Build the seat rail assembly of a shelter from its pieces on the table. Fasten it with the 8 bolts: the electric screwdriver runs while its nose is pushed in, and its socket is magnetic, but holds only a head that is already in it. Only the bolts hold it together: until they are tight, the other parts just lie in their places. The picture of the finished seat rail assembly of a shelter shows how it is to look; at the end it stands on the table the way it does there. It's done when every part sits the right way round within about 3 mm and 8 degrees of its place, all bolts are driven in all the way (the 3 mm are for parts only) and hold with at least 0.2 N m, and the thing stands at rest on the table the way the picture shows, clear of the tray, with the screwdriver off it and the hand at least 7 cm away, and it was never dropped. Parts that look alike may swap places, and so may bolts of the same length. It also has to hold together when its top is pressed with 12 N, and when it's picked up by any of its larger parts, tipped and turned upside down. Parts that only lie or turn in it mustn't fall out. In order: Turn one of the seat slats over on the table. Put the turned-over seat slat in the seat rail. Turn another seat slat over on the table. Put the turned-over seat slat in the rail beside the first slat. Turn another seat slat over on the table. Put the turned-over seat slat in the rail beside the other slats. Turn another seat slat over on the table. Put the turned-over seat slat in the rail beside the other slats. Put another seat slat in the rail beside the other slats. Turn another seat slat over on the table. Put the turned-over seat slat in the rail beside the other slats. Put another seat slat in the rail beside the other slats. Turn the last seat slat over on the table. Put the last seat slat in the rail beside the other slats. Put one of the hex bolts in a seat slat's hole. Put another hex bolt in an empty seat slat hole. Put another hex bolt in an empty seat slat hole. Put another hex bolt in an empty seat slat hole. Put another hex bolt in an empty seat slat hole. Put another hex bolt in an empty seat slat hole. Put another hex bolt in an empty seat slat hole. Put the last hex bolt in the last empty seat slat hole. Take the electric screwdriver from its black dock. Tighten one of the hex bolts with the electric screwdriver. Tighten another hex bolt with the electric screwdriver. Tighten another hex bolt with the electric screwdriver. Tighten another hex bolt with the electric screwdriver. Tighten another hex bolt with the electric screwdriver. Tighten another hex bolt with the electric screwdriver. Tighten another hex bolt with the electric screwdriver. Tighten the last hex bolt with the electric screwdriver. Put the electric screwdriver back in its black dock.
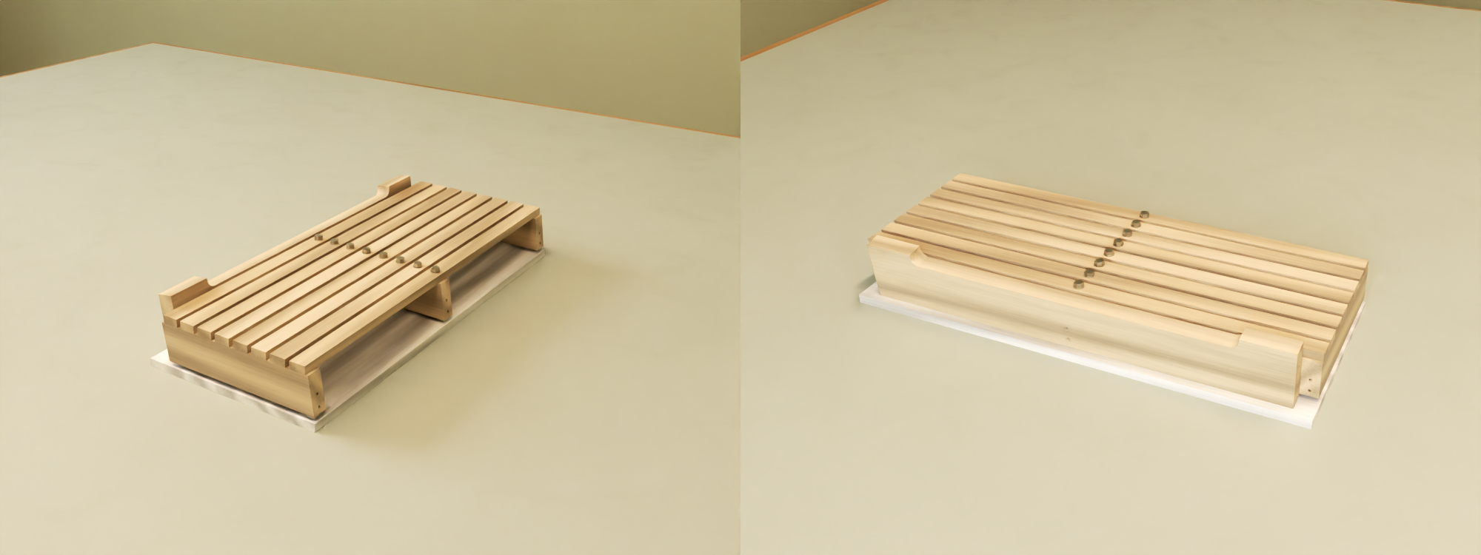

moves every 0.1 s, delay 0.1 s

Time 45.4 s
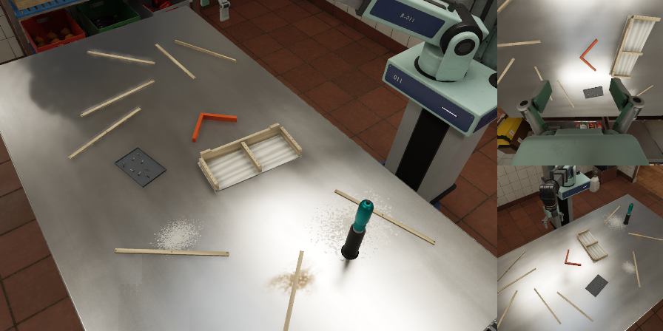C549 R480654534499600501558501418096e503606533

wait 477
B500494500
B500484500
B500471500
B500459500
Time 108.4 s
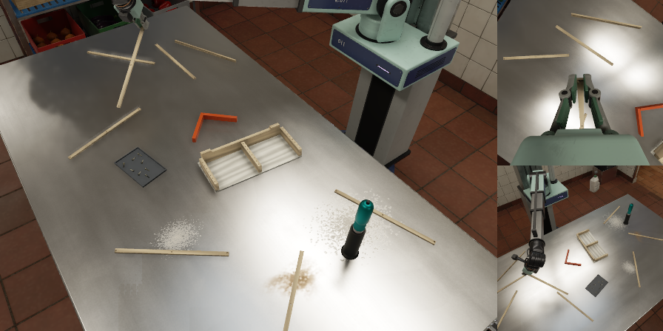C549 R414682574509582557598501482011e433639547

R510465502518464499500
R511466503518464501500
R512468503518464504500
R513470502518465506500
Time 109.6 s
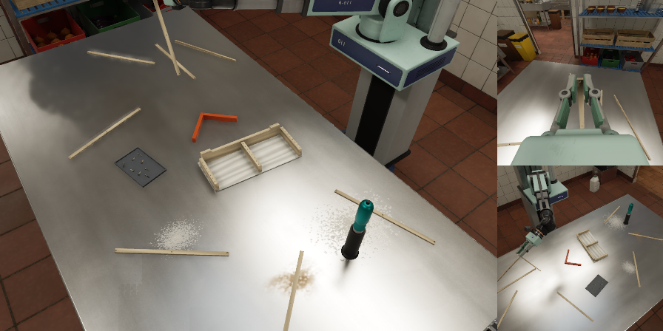C549 R430660577423514563563500577011e497654548

R520532502520498524500
R518531503518499522500
R518527499513499516500
R520520494506500508500
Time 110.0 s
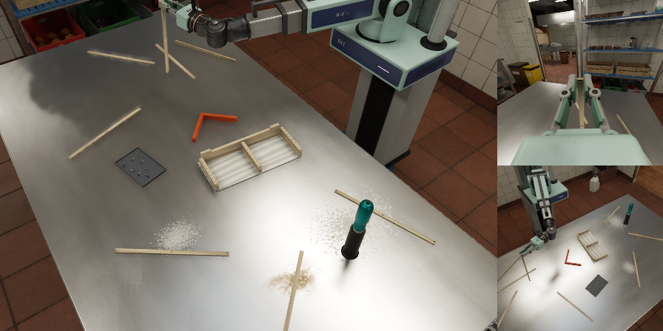C549 R436670577422483561562499579011e503674549

R521514488500500501500
R522512485496500496500
R522511483494500493500
R522511481493500491500
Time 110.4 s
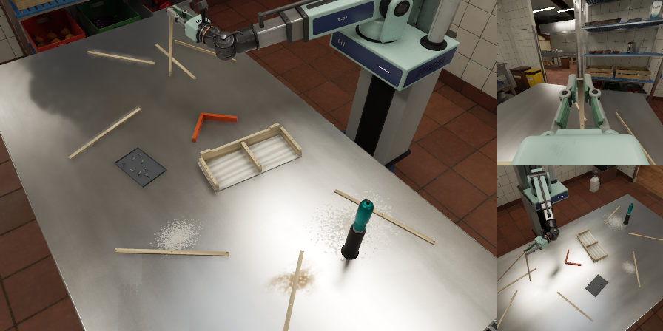C549 R444676573422482560561500579011e511681546

R523512479492500488500
R526513476489500486500
R531516472486500482500
R537521469481501477500
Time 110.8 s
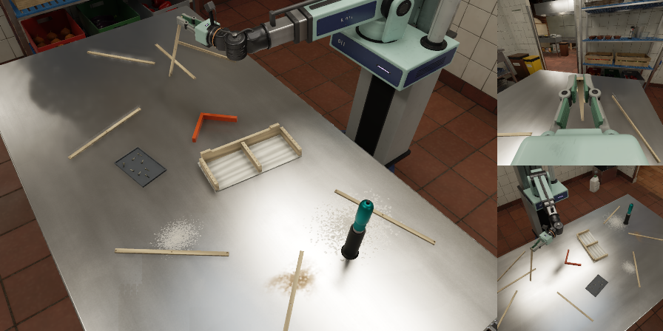C549 R453680565421501561561500579011e520676540

R540526468478500472500
R540531470476500469500
R538534473475500468500
R535536474475500468500
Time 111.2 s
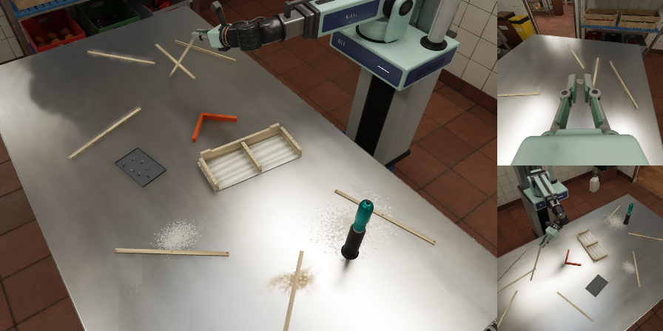C549 R465687556427537558562500579011e528667535

R532539475475500468500
R528543475474499468500
R525547477474500468500
R523552480474500468500
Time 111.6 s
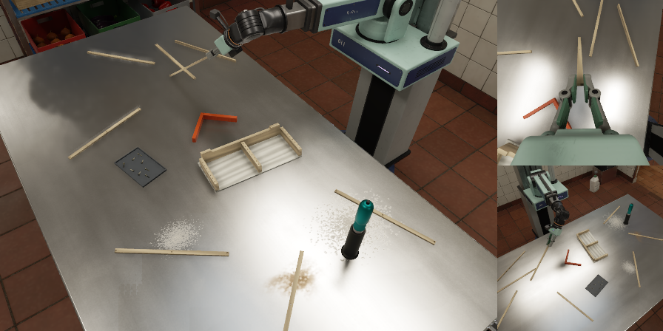C549 R477703546451579538562500579012e526659536

R522556483475500469500
R520560485476500471500
R517561487479500474500
R512559489483500478500
